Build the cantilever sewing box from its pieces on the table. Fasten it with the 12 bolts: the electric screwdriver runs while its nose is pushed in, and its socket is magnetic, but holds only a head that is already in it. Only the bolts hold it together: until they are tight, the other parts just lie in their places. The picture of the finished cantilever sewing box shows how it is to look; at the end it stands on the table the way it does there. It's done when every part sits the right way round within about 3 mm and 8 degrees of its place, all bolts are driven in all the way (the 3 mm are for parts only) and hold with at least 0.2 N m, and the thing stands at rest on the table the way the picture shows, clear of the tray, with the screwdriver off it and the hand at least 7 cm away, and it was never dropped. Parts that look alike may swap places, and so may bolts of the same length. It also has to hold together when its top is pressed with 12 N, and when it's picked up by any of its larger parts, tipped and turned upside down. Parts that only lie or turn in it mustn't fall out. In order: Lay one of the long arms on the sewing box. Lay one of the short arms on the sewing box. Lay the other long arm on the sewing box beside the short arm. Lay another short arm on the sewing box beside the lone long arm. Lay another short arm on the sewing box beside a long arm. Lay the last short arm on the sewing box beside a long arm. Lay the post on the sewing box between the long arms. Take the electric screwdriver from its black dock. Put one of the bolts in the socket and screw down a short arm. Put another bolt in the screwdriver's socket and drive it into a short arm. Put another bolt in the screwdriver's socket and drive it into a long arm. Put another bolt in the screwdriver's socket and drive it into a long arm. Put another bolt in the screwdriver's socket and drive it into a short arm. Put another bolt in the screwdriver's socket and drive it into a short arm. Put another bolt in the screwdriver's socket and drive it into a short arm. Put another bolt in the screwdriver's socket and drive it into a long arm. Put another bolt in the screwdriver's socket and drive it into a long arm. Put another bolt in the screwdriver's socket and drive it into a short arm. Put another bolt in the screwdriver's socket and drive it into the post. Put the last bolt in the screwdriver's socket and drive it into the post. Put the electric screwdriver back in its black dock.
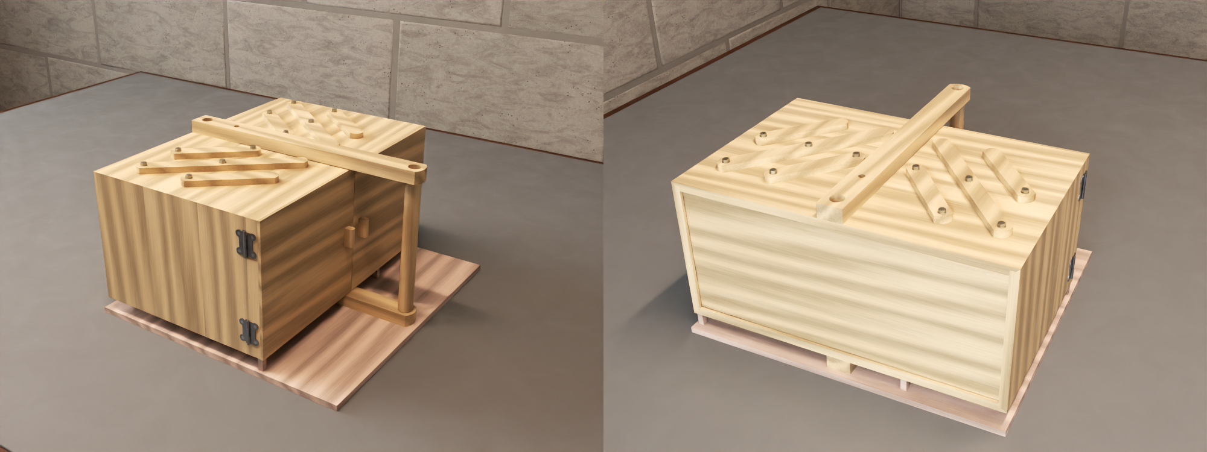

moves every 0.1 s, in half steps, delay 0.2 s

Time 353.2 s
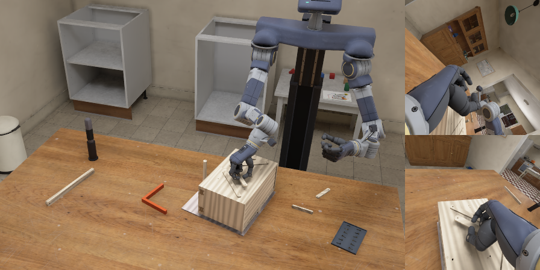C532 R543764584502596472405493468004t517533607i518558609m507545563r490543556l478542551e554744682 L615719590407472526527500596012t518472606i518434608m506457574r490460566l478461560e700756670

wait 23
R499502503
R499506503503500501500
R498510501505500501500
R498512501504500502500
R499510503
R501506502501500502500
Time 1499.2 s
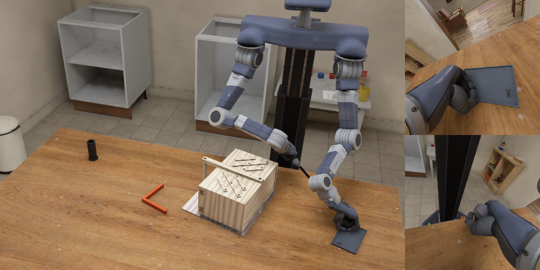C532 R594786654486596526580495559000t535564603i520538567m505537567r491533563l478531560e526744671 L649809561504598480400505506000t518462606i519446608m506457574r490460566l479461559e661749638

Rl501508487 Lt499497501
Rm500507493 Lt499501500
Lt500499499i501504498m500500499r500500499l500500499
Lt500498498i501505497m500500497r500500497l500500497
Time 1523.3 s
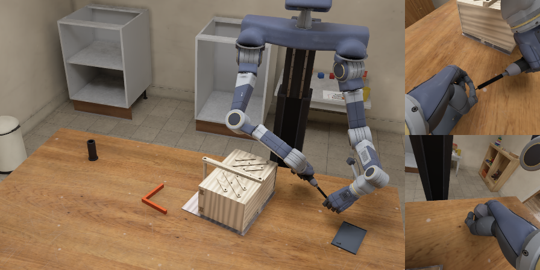C532 R609793628486596526581496559000t535564603i520538567m506537567r491533563l478531560e543735648 L635791582495587550589481541000t518460605i520450608m506455564r490458557l479459552e673748640

hold
hold
hold
hold
Rl500510486
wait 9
Rr499510491
hold
Rm499507493
hold
hold
hold
hold
hold
hold
Rm500507493
hold
hold
hold
Ri501507493
hold
hold
Rr499510490
hold
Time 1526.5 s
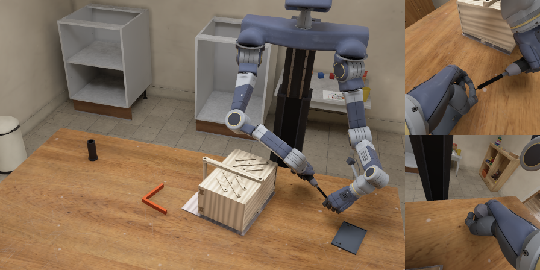C532 R609793628486596526581496559000t535564603i520539567m505537567r491533563l478531561e543735648 L635791582495587550589481541000t518460605i520450608m506455564r490458557l479459552e673748640

Rm500507492
Rl499510485
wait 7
Rm500507493
hold
Ri500506492 Lt500498499i500503498m500500501r500500501
Lt500502500i500497499m500501504r500501504l500500502
Lt500506501i499492500l501502506
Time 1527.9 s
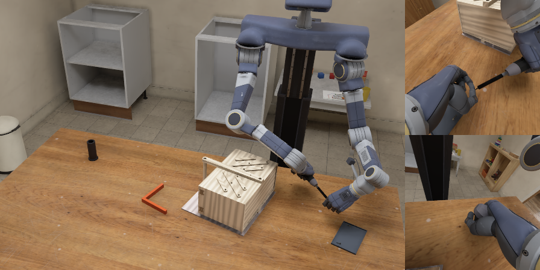C532 R609793628486596526581496559000t535564603i520539567m506537567r491533563l478531560e543735648 L635791582495587550589481541000t518460605i520450608m506455564r490458557l479459552e673748640

Rl500510486 Lt500507501i499491500m500501508r500502506l500501504
Lr500501505
Lm500500505r500501503l500500502
L498496501r500500502
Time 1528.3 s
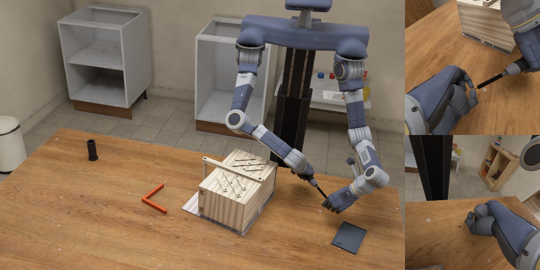C532 R609793628486596526581496559000t535564603i520538567m506537567r491533563l478531560e543735648 L635791582495587550589481541001t518465606i518441608m506457571r490460563l479460557e673748640

R499498503 L500494500
R499498505 L502492496498498501500l500501501
R496496509e491498501 L502488492497498502500
R493490511 L505486488492498507500
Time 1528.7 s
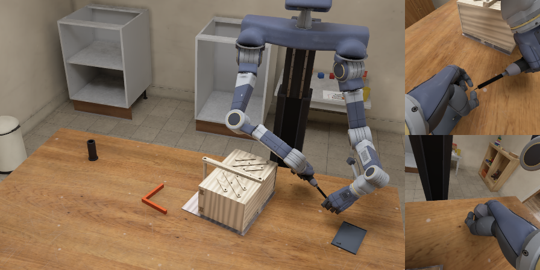C532 R609793628486596526581496559000t535564603i520538567m506537567r491533563l478531560e543735648 L635791581495587550589481541003t518467606i518440608m506457574r490460566l479460559e674747640

R490482515499502498500 L506486487490496510500
R486470520503508498500i501507493 L509488488486494512500
R485452518507512496500 L508490491486494512500
R485434514511518496500 L507494496490494510500
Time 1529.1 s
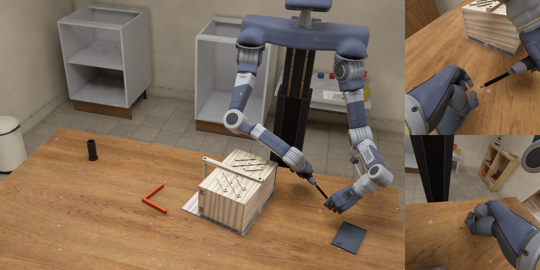C532 R608792630487596526581496558000t535564603i520538567m506537567r491533563l478531560e540735649 L637788578490589545589488544003t518467606i518440608m506457574r490460566l478461559e674747640

R485420511515524494500 L505496497493496508500
R484412505520530491500e470502515 L503498501496498505500
R482408501523532489500
R477408500527532487500
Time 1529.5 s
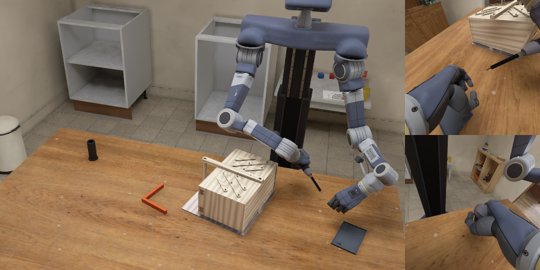C532 R605776634496593537589486543000t535564603i520539567m506537567r491533563l478531560e532737655 L638787576480591537587500549003t518467606i518440608m506457574r490460566l478461559e674749643

R472412500530534485500
R469416499532534484500i501506492
R468422497535532484500
R469426495536528486500l499510487e484506523
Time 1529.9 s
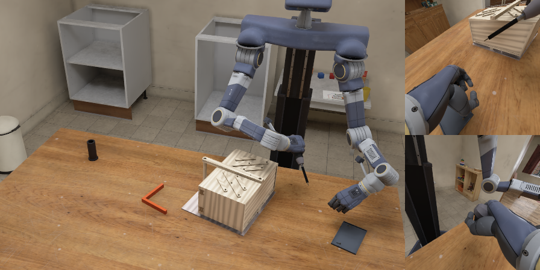C532 R601758634514583553595472517000t535564603i520539567m506537567r491533563l478531560e528739660 L638787576480591537587500549003t518467606i518440608m506457574r490460566l478461559e674749643

R469428495537526488500
R470428492541526490500
R474430492543524494500
R475430489543520498500
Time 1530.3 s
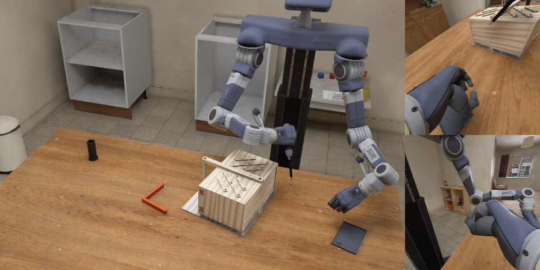C532 R595740633537563568591462486000t535564603i520538567m506537567r491533563l478531560e525742666 L638787576480591537587500549003t518467606i518440608m506457574r490460566l478461559e674749643

R474430487545518502500e482490501
R470432485545518502500
R466438485546520499500
R460446486545520494500
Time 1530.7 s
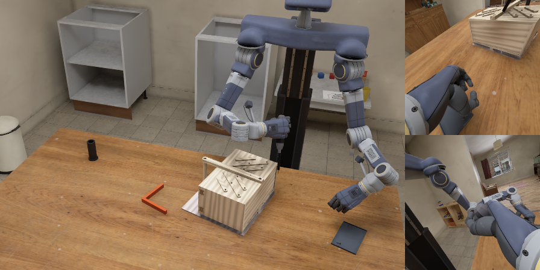C532 R589721630552533579585472456000t535564603i520538567m506537567r491533563l478531560e522741669 L638787576480591537587500549003t518467606i518440608m506457574r490460566l478461559e674749643

R452458489542518489500
R443468494539518484500r498510491
R437478499539518480500
R439490503534514478500m500508493e508520546
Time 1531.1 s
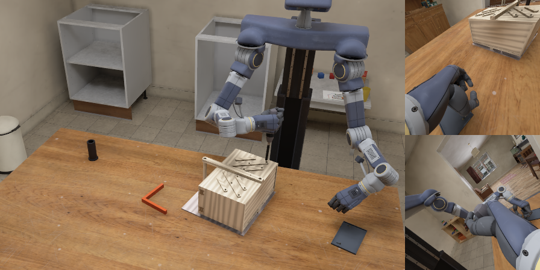C532 R579709626565502576576486436000t535564603i520538567m506537567r491533563l478531560e521744676 L638787576480591537587500549003t518467606i518440608m506457574r490460566l478461559e674749643

R444502507527510479500
R456510507519506484500 L500498500
R472512507512502489500i500507493
R487512505506500494500
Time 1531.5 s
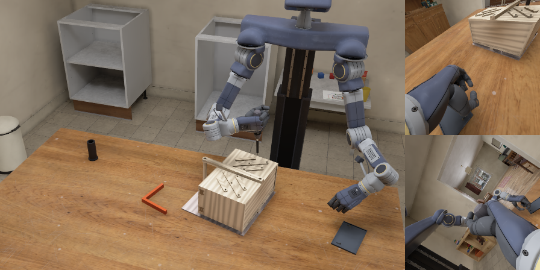C532 R566707626570472566567492426000t535564603i520538567m506537567r490533563l478531560e525748686 L638787576480591537587500549003t518467606i518440608m506457574r490460566l478461559e674749643

R495512503r499510490
R499508503
R502504503l500510486
R502504503499500503500
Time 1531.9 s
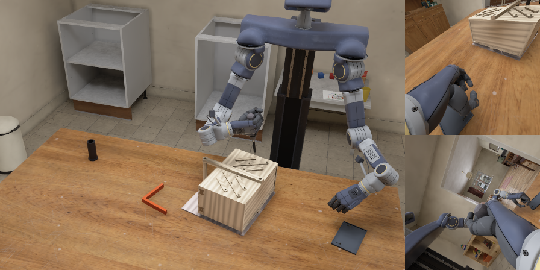C532 R563709626569466564566492425000t535564603i520539567m506537567r490533563l478531561e526749687 L638787576480591537587500549003t518467606i518440608m506457574r490460566l478461559e674749643

hold
Ri501506492r499510490
R501500502
hold
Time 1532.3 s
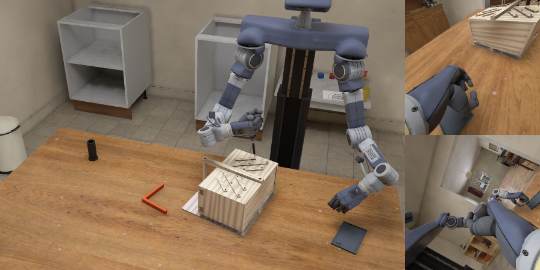C532 R563711626569467564566493425000t535564603i520539567m506537567r490533563l478531560e526749687 L638787576480591537587500549003t518467606i518440608m506457574r490460566l478461559e674749643

hold
hold
Rm499507492
hold
hold
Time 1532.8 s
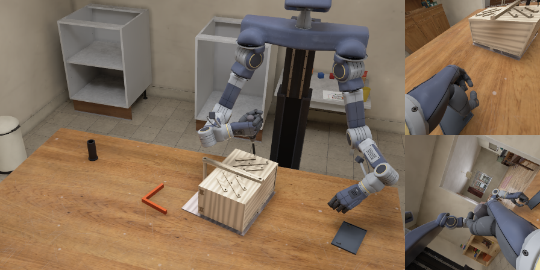C532 R563711626569467564566493425000t535564603i520539567m505537567r491533563l478531560e526749687 L638787576480591537587500549003t518467606i518440608m506457574r490460566l478461559e674749643

hold
hold
hold
hold
Rm500507493
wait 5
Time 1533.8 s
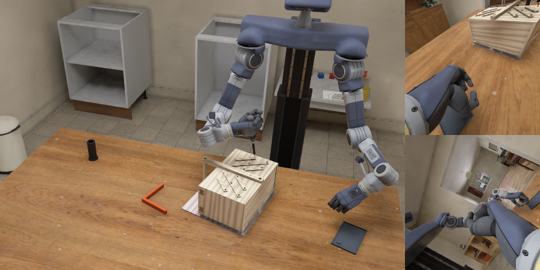C532 R563711626569467564566493425000t535564603i520539567m505537567r491533563l478531560e526749687 L638787576480591537587500549003t518467606i518440608m506457574r490460566l478461559e674749643

hold
hold
hold
hold
hold
Rm500507492
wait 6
Rl499510487
hold
hold
hold
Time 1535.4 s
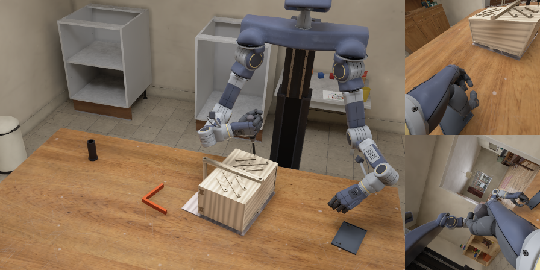C532 R563711626569467564566493425000t535564603i520539567m505537567r491533563l478531560e526749687 L638787576480591537587500549003t518467606i518440608m506457574r490460566l478461559e674749643

Rm500507493
hold
hold
hold
Rl499510486
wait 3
Rr500510490
hold
Rl500510486
Rr499510490
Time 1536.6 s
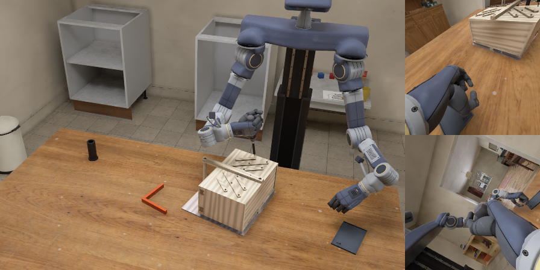C532 R563711626569467564566493425000t535564603i520538567m505537567r491533563l478531560e526749687 L638787576480591537587500549003t518467606i518440608m506457574r490460566l478461559e674749643

hold
hold
hold
hold
hold
Rr498510490
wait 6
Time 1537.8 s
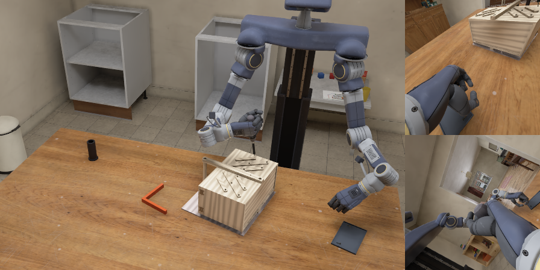C532 R563711626569467564566493425000t535564603i520538567m506537567r490533563l478531560e526749687 L638787576480591537587500549003t518467606i518440608m506457574r490460566l478461559e674749643

hold
hold
hold
hold
hold
Rr499510490
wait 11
